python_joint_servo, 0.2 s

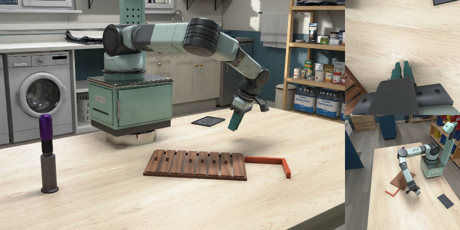R joints -4 83 65 101 -65 67 -105, 253 299 820, -34 -11 -93, -32 95 1, 11. Camera 1345 -839 1243, -77 59 -24, 61 79 1
arm.servo_j([-0.073, 1.452, 1.131, 1.769, -1.129, 1.177, -1.826])
arm.gripper.move(0.011)

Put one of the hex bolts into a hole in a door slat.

arm.servo_j([-0.130, 1.484, 1.148, 1.782, -1.078, 1.138, -1.698])
